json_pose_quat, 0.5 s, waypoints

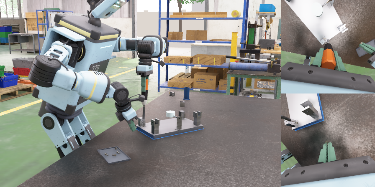R 385 -284 88, 16 44 -89, 69 -69 -21, 3. L 383 -70 224, -1 -7 -100, -6 -100 7, 30. Base. Camera 786 -1574 558, -26 94 -22, 96 27 0
{"right": {"position": [0.385, -0.284, 0.088], "rotation": [0.178, -0.905, -0.352, -0.160], "gripper": 0.003}, "left": {"position": [0.383, -0.070, 0.224], "rotation": [0.033, 0.999, -0.029, -0.006], "gripper": 0.030}, "base": [0.000, 0.000, 0.000]}

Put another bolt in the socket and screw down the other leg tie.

{"right": {"position": [0.402, -0.228, 0.107], "rotation": [0.188, -0.780, -0.535, -0.264], "gripper": 0.000}, "left": {"position": [0.444, -0.097, 0.253], "rotation": [0.303, 0.947, -0.063, -0.087], "gripper": 0.000}}
